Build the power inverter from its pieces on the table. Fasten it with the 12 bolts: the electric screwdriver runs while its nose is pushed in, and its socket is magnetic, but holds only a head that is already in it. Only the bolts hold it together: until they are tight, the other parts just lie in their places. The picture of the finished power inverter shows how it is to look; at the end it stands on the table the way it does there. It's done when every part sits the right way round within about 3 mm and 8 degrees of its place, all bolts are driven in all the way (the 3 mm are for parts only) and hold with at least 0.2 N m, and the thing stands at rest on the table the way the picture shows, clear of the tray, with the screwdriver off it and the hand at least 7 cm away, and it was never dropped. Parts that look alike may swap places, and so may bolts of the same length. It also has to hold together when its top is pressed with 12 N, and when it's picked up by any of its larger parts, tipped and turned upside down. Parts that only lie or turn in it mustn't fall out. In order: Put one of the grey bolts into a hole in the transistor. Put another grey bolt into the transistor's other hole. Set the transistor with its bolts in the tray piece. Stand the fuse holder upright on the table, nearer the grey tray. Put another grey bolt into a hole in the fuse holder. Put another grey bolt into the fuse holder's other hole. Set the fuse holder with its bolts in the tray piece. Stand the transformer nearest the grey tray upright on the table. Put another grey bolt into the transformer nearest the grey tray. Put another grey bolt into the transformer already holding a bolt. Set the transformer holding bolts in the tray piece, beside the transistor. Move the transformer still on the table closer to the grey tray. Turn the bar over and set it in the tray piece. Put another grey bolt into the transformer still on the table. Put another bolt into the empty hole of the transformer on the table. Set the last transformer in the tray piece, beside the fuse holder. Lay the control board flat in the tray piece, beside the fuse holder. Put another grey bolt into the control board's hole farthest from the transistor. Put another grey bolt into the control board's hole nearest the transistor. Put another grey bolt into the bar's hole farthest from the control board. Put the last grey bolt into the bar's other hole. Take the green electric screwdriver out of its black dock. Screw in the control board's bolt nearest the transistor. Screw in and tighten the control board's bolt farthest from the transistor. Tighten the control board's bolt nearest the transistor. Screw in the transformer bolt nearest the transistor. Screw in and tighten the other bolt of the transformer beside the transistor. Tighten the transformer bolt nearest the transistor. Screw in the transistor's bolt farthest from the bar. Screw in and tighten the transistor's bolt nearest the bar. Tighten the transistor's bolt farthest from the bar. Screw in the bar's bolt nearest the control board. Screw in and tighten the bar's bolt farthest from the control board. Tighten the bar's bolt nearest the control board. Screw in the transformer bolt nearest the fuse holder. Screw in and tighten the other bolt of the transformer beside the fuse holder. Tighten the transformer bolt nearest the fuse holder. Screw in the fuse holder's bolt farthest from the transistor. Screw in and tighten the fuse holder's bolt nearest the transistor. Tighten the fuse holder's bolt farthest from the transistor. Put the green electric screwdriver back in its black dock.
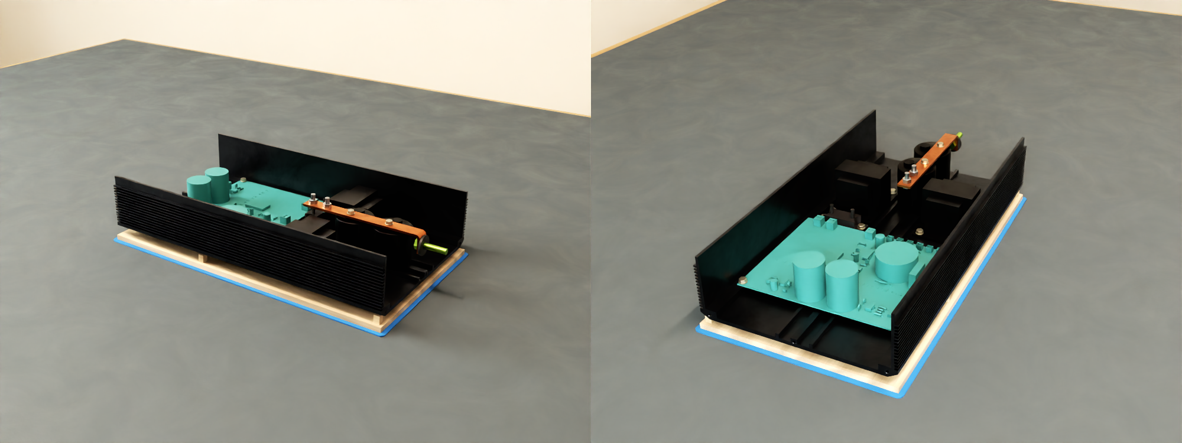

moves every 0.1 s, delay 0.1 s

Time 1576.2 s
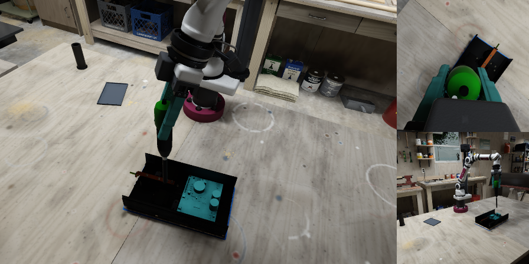C546 R485580334471593478473514595037

R475458526492502503500
R473459527492503503500
R471461529492504503500
R470462530493504504500
R470464531493504505500
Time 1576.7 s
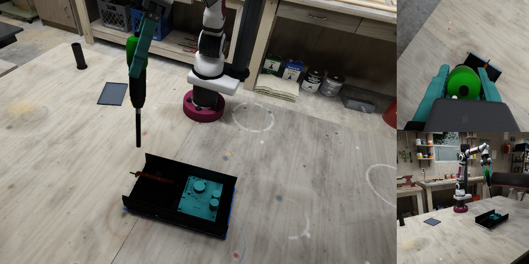C546 R472559348466587466476527593037

R469465532493505505500
R469466533494506506500
R469468534495507506500
R468471536495507506500
R467472537496508507500
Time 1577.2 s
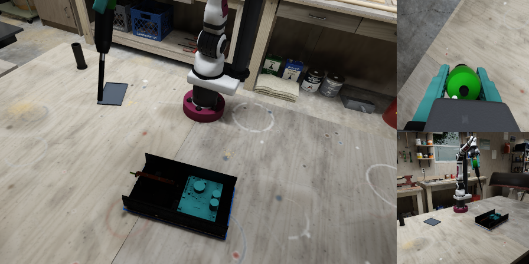C546 R456541366455580460482536592037

R466474539497509507500
R466477541498509507500
R466481543500510507500
R466484544501510506500
R466487545502510505500
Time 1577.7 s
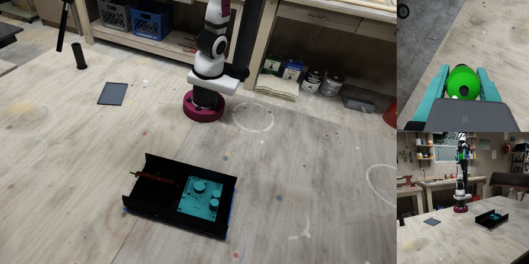C546 R439529388440572465492538592037

R467489546502511505500
R467492546503511504500
R468496546504511503500
R468500547505511502500
R469503548506510501500
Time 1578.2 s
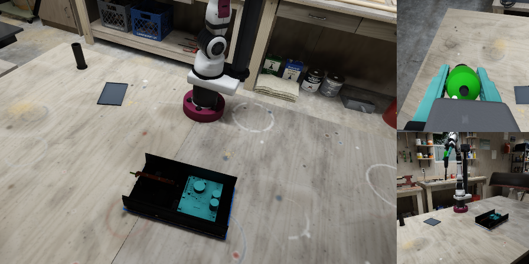C546 R422525412431570480507533594037

R470506549506509500500
R471509548505509499500
R472513548505509498500
R473516548506508497500
R474519547505507497500
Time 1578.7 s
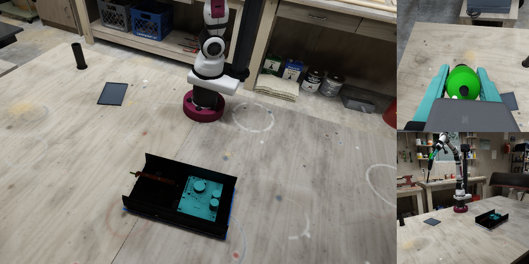C546 R407531437432573497522524595037

R475522546505506496500
R477525546504505495500
R478527546504505495500
R479529544504504494500
R480531543503504494500
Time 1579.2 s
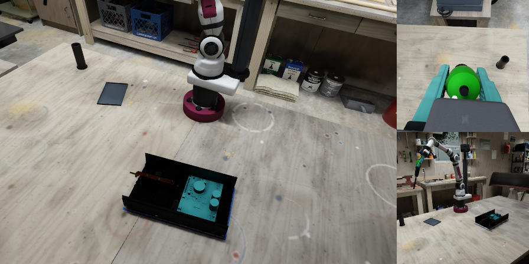C546 R395543462439579509532515593037

R481534543502503494500
R482535541502502494500
R482537539502502494500
R483538538502502494500
R484540537501501495500
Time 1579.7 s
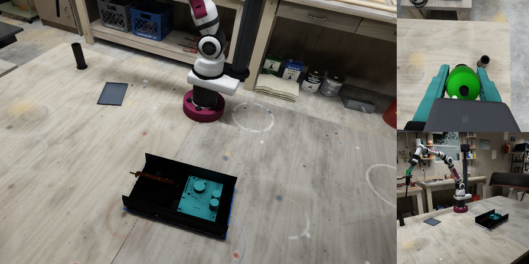C546 R386562483449585513537508592037

R485541536501500495500
R487543533500500494500
R487545531500500494500
R488544526500500495500
R490542521500500496500
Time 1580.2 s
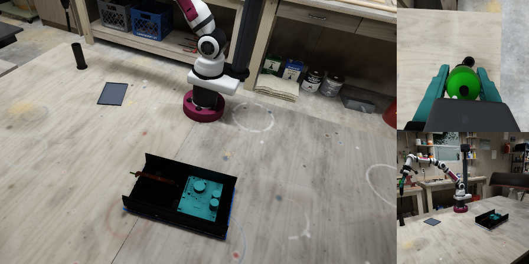C546 R379584501459590513538504592037

R492539515499500496500
R492537509499500496500
R492537505499500496500
R493537503499500497500
R494536503498500497500
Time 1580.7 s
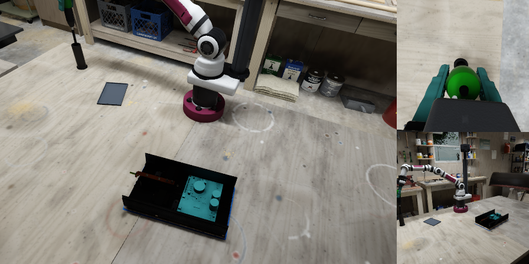C546 R374605507466593512538503592037

R496536502498500496500
R497531502
R498525501500500498500
R499517500
R499510499
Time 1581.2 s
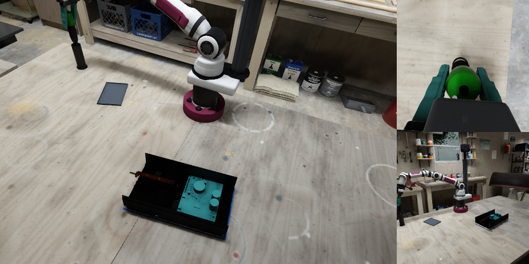C546 R372622508470595510538502592037

R500505500
R500503500499500500519
hold
R500500500
hold
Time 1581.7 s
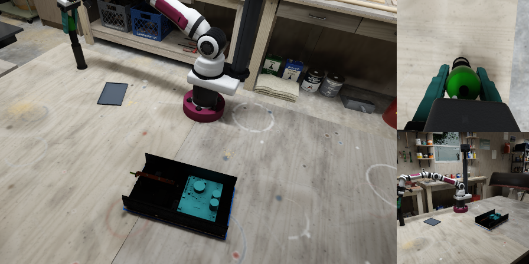C546 R372624508470595509538503592045

hold
hold
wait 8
R501497500
R503493499
R505486498
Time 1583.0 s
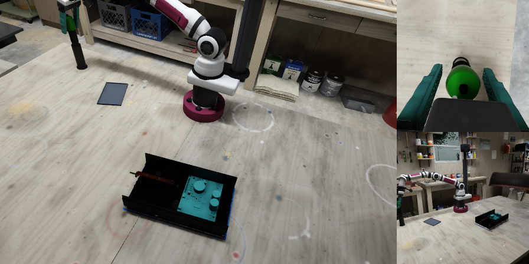C546 R373623507470595509538503592056

R506478497
R507473497
R507473496
R506478497
R505485498
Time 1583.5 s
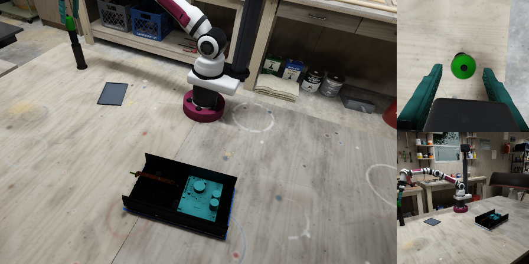C546 R376610506470595509538503592056

R503492499
hold
hold
hold
hold
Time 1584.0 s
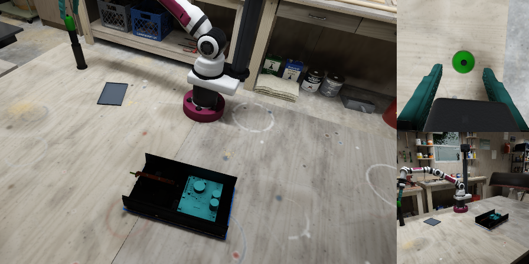C546 R377608506470595509538503592056

hold
hold
hold
hold
hold
